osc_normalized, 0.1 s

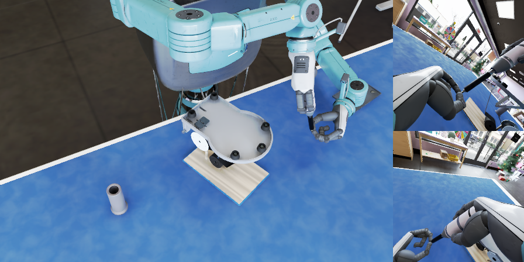R 478 80 261, 8 32 -94, 71 -68 -17, 27, tips 7 27 123, 24 68 125, 7 71 125. L 479 125 106, -22 -97 -12, -98 21 4, 0, tips 18 -40 106, 19 -53 108, 7 -45 63. Base. Camera 963 -477 980, -56 28 -78, 44 90 0

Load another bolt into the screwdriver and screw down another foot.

[0.000, 0.000, 0.000, 0.000, 0.000, 0.000, 0.75, 0.000, 0.000, 0.000, 0.000, 0.000, 0.000, 0.000, 0.000, 0.000, 0.000, 0.000, 0.000, 0.000, 0.000, 0.000, 1.00, 0.000, 0.000, 0.000, 0.000, 0.000, 0.000, 0.000, 0.000, 0.000, 0.000, 0.000, 0.000]
